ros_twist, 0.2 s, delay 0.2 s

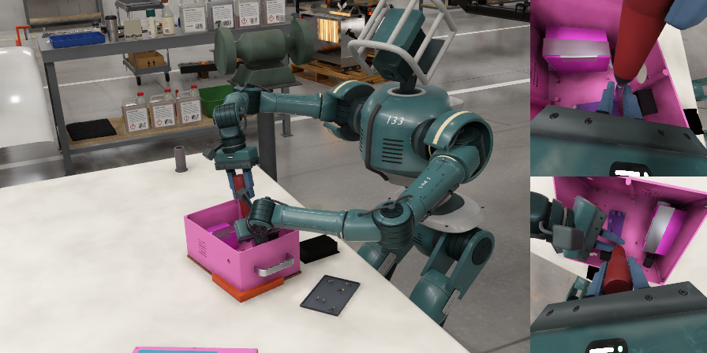R 488 -105 193, -5 19 -98, 49 -85 -19, 34. L 482 -79 76, -23 -72 -66, -97 24 7, 16. Base. Camera 1159 1205 833, -45 -81 -38, -86 51 -5

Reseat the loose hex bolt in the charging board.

right_twist: {linear: {x: 0.000, y: 0.000, z: 0.000}, angular: {x: 0.00, y: 0.00, z: 0.00}}
right_gripper: {position: 0.000}
left_twist: {linear: {x: 0.000, y: 0.000, z: 0.000}, angular: {x: 0.00, y: 0.00, z: 0.00}}
left_gripper: {position: 0.016}
cmd_vel: {linear: {x: 0.000, y: 0.000}, angular: {z: 0.00}}
